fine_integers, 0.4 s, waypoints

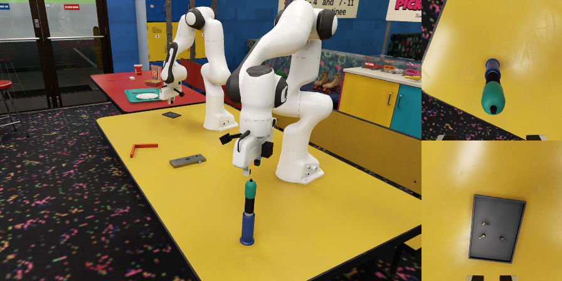R 218 -692 95, 0 0 -100, 87 50 0, 14. L 496 640 275, 0 0 -100, -87 -50 0, 60. Camera 1015 1327 711, -45 -81 -39, -88 48 1
21791,-69176,9536,-15738,-27168,19,1362,49572,64011,27536,-27179,15666,-2,6023

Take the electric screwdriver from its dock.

21789,-69223,9552,-15914,-27126,-26,1362,49647,64011,27089,-27199,15552,11,6023
